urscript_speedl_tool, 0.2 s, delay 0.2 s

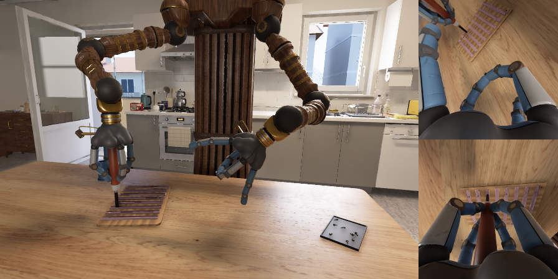R -313 282 757, 1 100 0, 73 -1 69, 21, tips 0 -24 177, 20 -2 178, 3 17 177, -19 5 176. L 30 268 740, -73 67 15, 14 -7 99, 0, tips 0 7 162, 126 0 172, 0 -8 162, -129 0 171. Base. Camera 408, 0 20 98, 100 -1 0

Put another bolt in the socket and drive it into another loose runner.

speedl(in_tool([0.000, 0.000, 0.000, 0.00, 0.00, 0.00]), a=5) # right
rq_move(246) # right
set_thumb([0.000, 0.000, 0.000]) # right
set_index([0.000, 0.000, 0.000]) # right
set_middle([0.000, 0.000, 0.000]) # right
set_ring([0.000, 0.000, 0.000]) # right
speedl(in_tool([0.014, -0.005, 0.005, -0.01, 0.02, 0.11]), a=5) # left
rq_move(255) # left
set_thumb([0.000, 0.000, 0.000]) # left
set_index([0.000, 0.000, 0.000]) # left
set_middle([0.000, 0.000, 0.000]) # left
set_ring([0.000, 0.000, 0.000]) # left
set_base([0.000, 0.000, 0.00])
